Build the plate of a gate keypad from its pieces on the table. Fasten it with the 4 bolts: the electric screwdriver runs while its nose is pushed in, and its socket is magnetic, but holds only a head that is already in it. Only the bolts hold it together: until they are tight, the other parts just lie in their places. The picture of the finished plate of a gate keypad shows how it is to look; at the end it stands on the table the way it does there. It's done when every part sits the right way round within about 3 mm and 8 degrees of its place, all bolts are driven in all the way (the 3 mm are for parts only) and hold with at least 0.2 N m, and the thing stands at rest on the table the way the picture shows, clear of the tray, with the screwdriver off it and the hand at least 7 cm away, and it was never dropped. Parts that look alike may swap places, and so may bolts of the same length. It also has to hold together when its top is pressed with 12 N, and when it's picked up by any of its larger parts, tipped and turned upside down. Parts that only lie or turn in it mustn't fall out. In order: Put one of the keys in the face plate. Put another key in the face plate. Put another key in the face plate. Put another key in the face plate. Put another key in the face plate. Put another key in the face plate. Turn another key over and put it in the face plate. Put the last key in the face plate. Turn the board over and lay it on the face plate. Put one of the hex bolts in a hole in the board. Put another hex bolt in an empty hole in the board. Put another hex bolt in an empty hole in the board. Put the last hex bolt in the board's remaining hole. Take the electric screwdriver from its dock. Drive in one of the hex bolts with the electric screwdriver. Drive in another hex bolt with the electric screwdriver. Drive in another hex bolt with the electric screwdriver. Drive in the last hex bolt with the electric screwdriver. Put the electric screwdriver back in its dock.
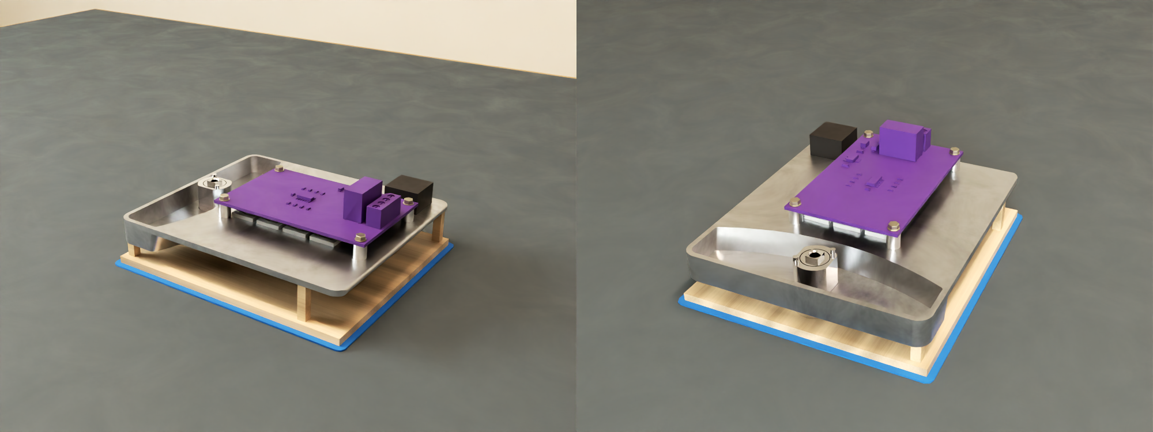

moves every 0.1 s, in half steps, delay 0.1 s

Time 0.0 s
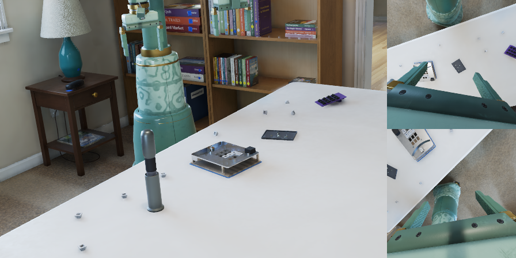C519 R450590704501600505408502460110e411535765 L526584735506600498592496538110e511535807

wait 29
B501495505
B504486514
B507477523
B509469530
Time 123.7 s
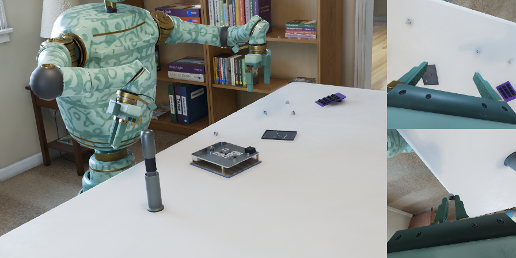C519 R435645642460587471563503422016e405584605 L549639748506600501561496579110e525604815

R595498553501498498500
R602500547501496498500e601504544
R607502540
R609500530501498498500
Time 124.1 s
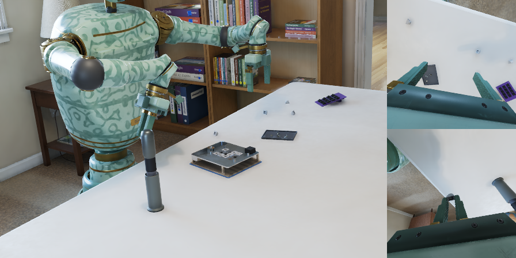C519 R456645652460587471564504424016e427584614 L549638748506600501561496579110e525604815

R608496521501496498500
R609496513
R611498509499496497500
R612502508
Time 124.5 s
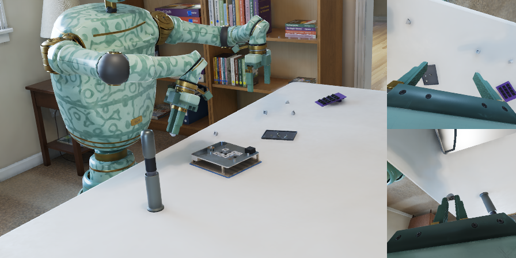C519 R480645655460587470566504425016e442584626 L549638748506600501561496579110e525604815

R613506510500496496500
R605526518
R598548526499496497500
R572562530
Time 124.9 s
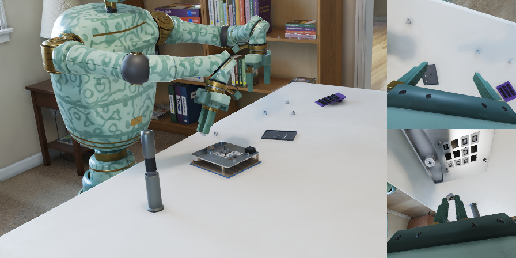C519 R502650658461587470567504426016e455592644 L549638748506600501561496579110e525604815

R546564530
R525552523
R513534516
R507520509501498498500
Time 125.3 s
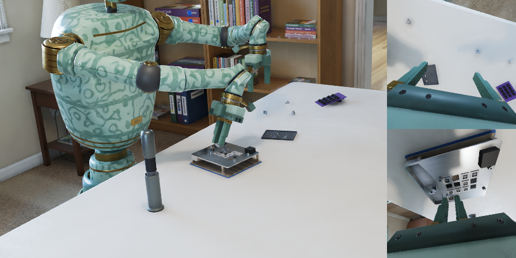C519 R509661663462587469568503426016e459601656 L549638748506600501561496579110e525604815

R504512506
hold
hold
hold
hold
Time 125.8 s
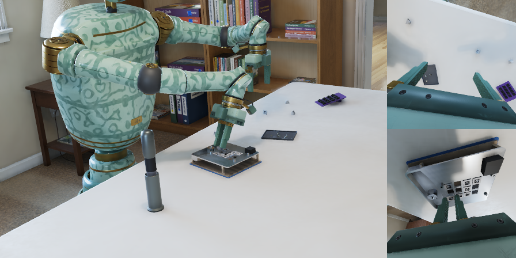C519 R510663664462587469568504427016e459602657 L549639748506600501561496579110e525604815

R500498500
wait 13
R500500500
R500502500
R500504500
R500506500499500497500
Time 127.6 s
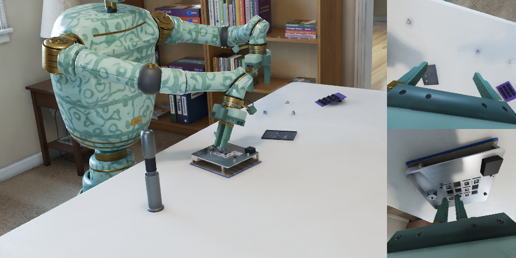C519 R510663664462587469568504427016e459602657 L549639748506600501561496579110e525604815

R499506502
R500506500
R500508500
R499508502
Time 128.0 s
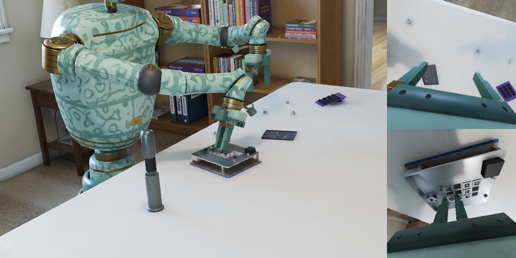C519 R510665664463588469568503427016e459603658 L549638748506600501561496579110e525604815

R499506502
R499506502
R500506500
R500498500
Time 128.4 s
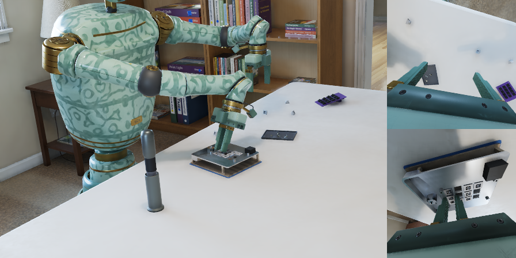C519 R510666664463588469568502427016e459604659 L549638748506600501561496579110e525604815

hold
hold
hold
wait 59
R499500502500500500514 L498498499500500500492
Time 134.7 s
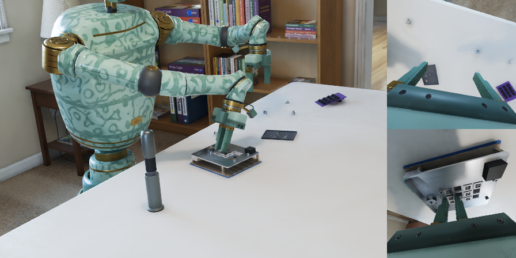C519 R510666664463588469568503427016e459604658 L549638748506600501561496579110e525604815

R499500502500500500506 L489490495501506498500
L476482490502514496484
R498494499 L456490480506534490500
R497488497 L440506468512556486484
